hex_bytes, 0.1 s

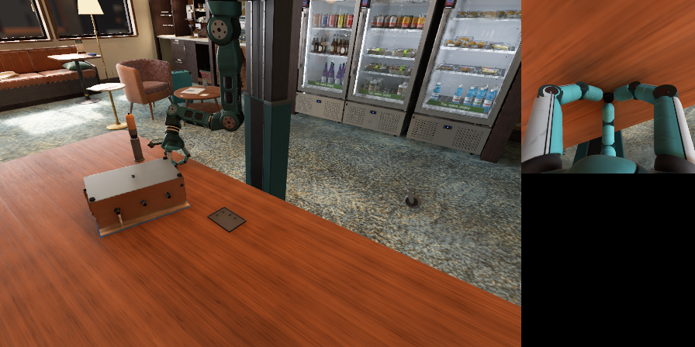R -386 619 1143, 0 100 0, 15 0 99, 20, tips 0 -18 136, 16 9 136, -16 9 136. Base. Camera 616, 0 50 87, 100 -1 0

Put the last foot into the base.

800800800800800800EDE800800800800800800800800800800800800
